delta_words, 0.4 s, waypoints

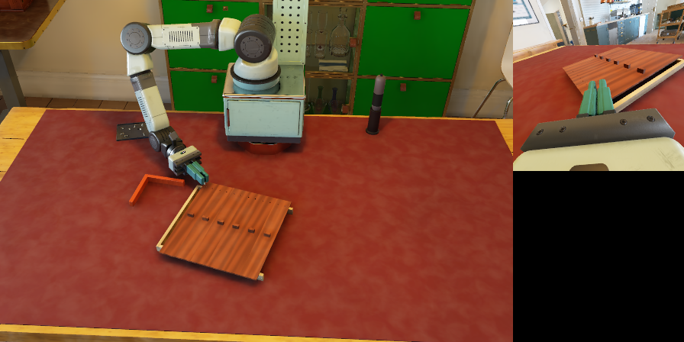R -170 1074 1251, 64 11 -76, -77 0 -64, 6. Camera 1129, 0 64 77, 100 1 0

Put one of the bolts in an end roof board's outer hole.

R right 2 down 2 near 2 tipaway 0 close 6
